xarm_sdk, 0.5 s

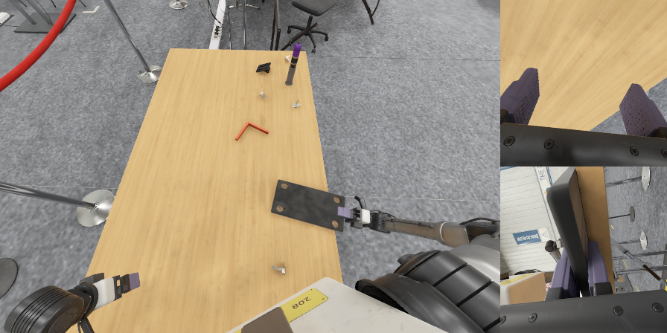R 165 -426 766, 63 78 0, 0 0 -100, 13. L 252 370 945, 0 0 -100, 0 100 0, 94. Base. Head -24 66. Camera 215 -24 1513, 37 -16 -91, -40 -92 0
right.set_servo_cartesian([165.4, -425.7, 766.5, -89.9, -0.1, -38.8])
right.set_gripper_position(116)
left.set_servo_cartesian([251.6, 370.2, 945.4, 180.0, 0.1, 179.8])
left.set_gripper_position(850)
base.move(0.0, 0.0, 0.0)
head.move(-23.7, 65.9)

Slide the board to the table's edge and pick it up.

right.set_servo_cartesian([164.9, -425.3, 781.3, -90.0, -0.1, -38.8])
right.set_gripper_position(3)
base.move(-0.1, 0.0, 0.0)
